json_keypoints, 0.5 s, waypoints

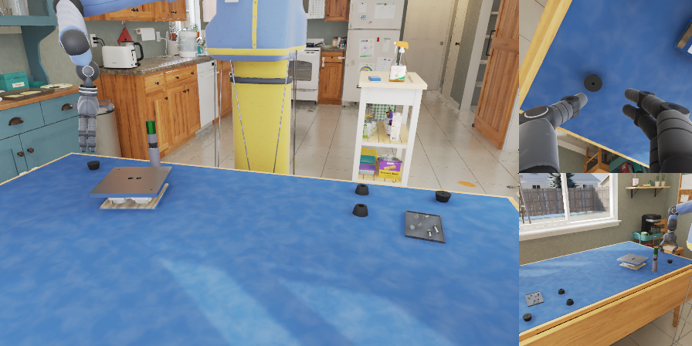R 698 -444 111, 13 -8 -99, 82 56 6, 62, tips 0 -43 177, 15 42 178, -15 41 178. Base. Camera 1787 511 522, -89 -24 -38, -26 96 0
{"arm": {"points": [682.8, -434.4, 229.4, 664.2, -467.5, 108.4, 731.9, -421.2, 113.2], "thumb": [0.0, -43.2, 176.9], "index": [15.2, 41.6, 178.2], "middle": [-15.2, 41.5, 178.3]}, "base": [0.0, 0.0, 0.000]}

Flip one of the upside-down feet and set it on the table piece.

{"arm": {"points": [654.5, -432.5, 201.9, 632.5, -482.3, 87.4, 707.5, -448.5, 87.8], "thumb": [0.0, -43.0, 176.9], "index": [15.2, 41.1, 178.2], "middle": [-15.2, 41.5, 178.2]}}
